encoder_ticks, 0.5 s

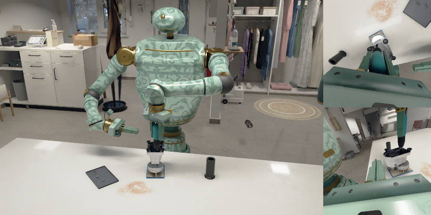R joints 13 45 -31 102 146 -69 105, 363 -117 151, 0 99 -13, 100 0 1, 2. L joints 88 12 -89 86 116 -107 78, 475 11 192, 0 0 -100, -49 -87 0, 34. Torso joints 342. Base. Camera 1554 244 735, -92 -18 -35, -19 98 0
2192,2561,1693,3210,3712,1258,3242,2,3047,2189,1032,3031,3362,832,2941,34,342,0,0,2048

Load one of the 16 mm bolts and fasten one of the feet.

2196,2557,1686,3211,3705,1264,3249,0,3046,2191,1031,3032,3361,832,2939,24,342,0,0,2048
